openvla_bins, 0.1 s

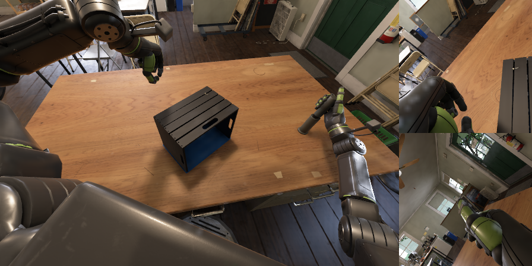R 476 -144 610, -65 -68 35, 76 -55 34, 0, tips 65 95 79, 22 59 90, 5 56 88, -12 53 86, -31 61 86. L -130 -168 466, 2 59 81, -18 80 -57, 2, tips 18 -35 106, 18 -60 108, 6 -44 74, -10 -40 66, -21 -39 59. Base. Camera 594, 0 -59 -81

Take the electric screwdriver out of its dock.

128 127 128 128 127 128 0 128 128 128 128 127 127 128 128 128 128 128 128 128 127 127 128 128 128 128 128 128 5 128 128 128 128 128 128 128 128 128 128 128 128 128 128 128 128 128 128
